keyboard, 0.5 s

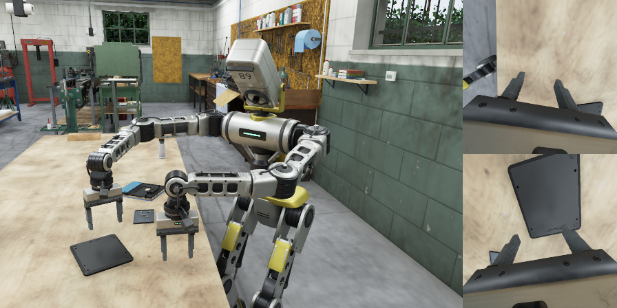R -403 544 1050, 1 100 0, -81 1 -59, 84. L -136 538 857, 0 100 0, -97 0 -23, 60. Base. Camera 1395, 1 28 96, 100 -2 0

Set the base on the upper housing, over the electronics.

R> a26 f46 s11
